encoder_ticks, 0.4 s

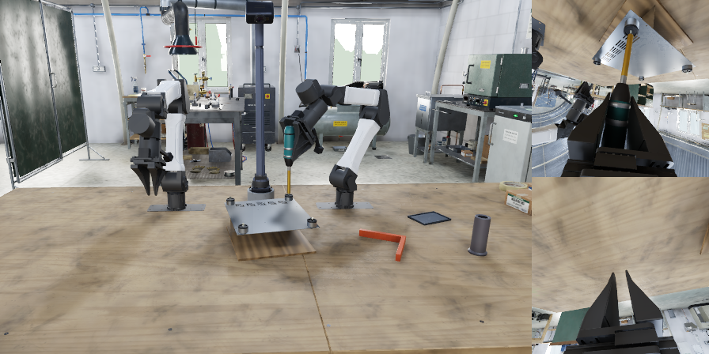R joints -5 -16 114 60 90 0, 306 -322 139, 37 -3 -93, 9 100 0, 18. L joints 54 -36 120 44 91 0, 217 85 218, 47 -63 -61, 81 59 1, 33. Camera 1451 -45 502, -96 4 -27, 4 100 0
1988,1866,3350,2731,3070,2045,18,2667,1633,3418,2549,3081,2046,33

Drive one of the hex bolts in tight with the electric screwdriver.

1988,1866,3350,2731,3070,2045,18,2667,1633,3428,2546,3078,2048,23
